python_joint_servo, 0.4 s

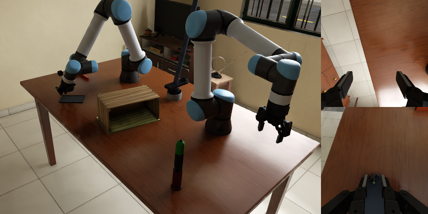R joints -1 24 121 149 126 -97, 573 -438 803, 4 -59 -81, -100 -8 1, 24. L joints -78 -10 112 102 90 -90, 275 794 1021, -1 -1 -100, -21 -98 1, 84. Camera 1223 1163 1638, -60 -63 -49, -74 67 4
right.servo_j([-0.021, 0.423, 2.107, 2.602, 2.197, -1.699])
right.gripper.move(0.024)
left.servo_j([-1.362, -0.171, 1.949, 1.776, 1.575, -1.572])
left.gripper.move(0.084)

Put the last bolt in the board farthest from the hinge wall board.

right.servo_j([-0.031, 0.427, 2.115, 2.632, 2.195, -1.730])
right.gripper.move(0.009)
left.servo_j([-1.360, -0.173, 1.952, 1.782, 1.578, -1.570])
